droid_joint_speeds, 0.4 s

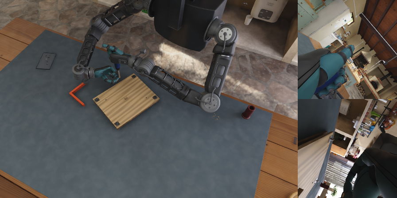R joints 31 50 -45 87 -44 102 1, 393 -173 124, -2 98 -22, -100 -1 4, 0, tips 18 40 106, 19 52 108, 7 44 67, -10 41 60. L joints 46 19 -68 116 51 -16 92, 348 -223 343, -47 -88 6, -88 47 -4, 0, tips 65 -96 79, 22 -36 72, 5 -36 73, -11 -34 71. Torso joints 306. Base. Camera 940 442 1172, -44 -32 -84, -58 81 0

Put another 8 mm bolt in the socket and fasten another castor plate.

[-0.01, 0.01, 0.00, 0.03, 0.00, -0.01, 0.01, 1.00, 0.000, 0.000, 0.000, 0.000, 0.000, 0.000, 0.000, 0.000, 0.000, 0.000, 0.000, 0.000, 0.00, 0.00, 0.00, 0.00, 0.00, 0.00, 0.00, 1.00, 0.000, 0.000, 0.000, 0.000, 0.000, 0.000, 0.000, 0.000, 0.000, 0.000, 0.000, 0.000, 0.000, 0.000, 0.000, 0.000]
